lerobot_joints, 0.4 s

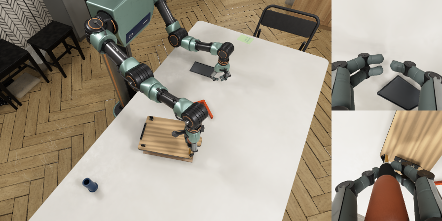R joints 72 16 31 5 -104 -149, 675 -409 204, -2 0 -100, -70 71 1, 18, tips 0 -20 145, 12 15 146, -12 16 146. L joints 36 -13 68 -11 -105 47, 594 135 41, 0 0 -100, -75 -67 0, 11, tips 0 15 130, 12 -13 131, -12 -13 131. Torso joints 671. Base. Camera 838 -795 1088, -33 45 -83, 85 52 -5
{"right_j1.pos": 72.3, "right_j2.pos": 16.2, "right_j3.pos": 30.7, "right_j4.pos": 4.6, "right_j5.pos": -104.5, "right_j6.pos": -149.0, "right_grip.pos": 15, "right_thumb_x.pos": 0.0, "right_thumb_y.pos": -20.2, "right_thumb_z.pos": 144.9, "right_index_x.pos": 11.5, "right_index_y.pos": 15.1, "right_index_z.pos": 146.0, "right_middle_x.pos": -11.5, "right_middle_y.pos": 15.6, "right_middle_z.pos": 145.8, "left_j1.pos": 36.2, "left_j2.pos": -12.6, "left_j3.pos": 68.1, "left_j4.pos": -10.5, "left_j5.pos": -104.6, "left_j6.pos": 46.6, "left_grip.pos": 9, "left_thumb_x.pos": 0.0, "left_thumb_y.pos": 14.6, "left_thumb_z.pos": 129.6, "left_index_x.pos": 11.5, "left_index_y.pos": -13.2, "left_index_z.pos": 130.6, "left_middle_x.pos": -11.5, "left_middle_y.pos": -13.2, "left_middle_z.pos": 130.9, "t1.pos": 671.2, "forward.pos": 0.0, "left.pos": 0.0, "turn_left.pos": 0.0}

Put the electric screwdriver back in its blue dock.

{"right_j1.pos": 72.2, "right_j2.pos": 16.2, "right_j3.pos": 31.7, "right_j4.pos": 4.6, "right_j5.pos": -105.2, "right_j6.pos": -148.9, "right_grip.pos": 3, "right_thumb_x.pos": 0.0, "right_thumb_y.pos": 10.8, "right_thumb_z.pos": 127.9, "right_index_x.pos": 11.5, "right_index_y.pos": -9.9, "right_index_z.pos": 134.0, "right_middle_x.pos": -11.5, "right_middle_y.pos": -10.5, "right_middle_z.pos": 132.8, "left_j1.pos": 36.2, "left_j2.pos": -12.6, "left_j3.pos": 68.2, "left_j4.pos": -10.5, "left_j5.pos": -104.6, "left_j6.pos": 46.6, "left_grip.pos": 8, "left_thumb_x.pos": 0.0, "left_thumb_y.pos": 13.9, "left_thumb_z.pos": 129.7, "left_index_x.pos": 11.5, "left_index_y.pos": -13.3, "left_index_z.pos": 130.6, "left_middle_x.pos": -11.5, "left_middle_y.pos": -12.5, "left_middle_z.pos": 130.9, "t1.pos": 671.3, "forward.pos": 0.0, "left.pos": -0.1, "turn_left.pos": 0.0}
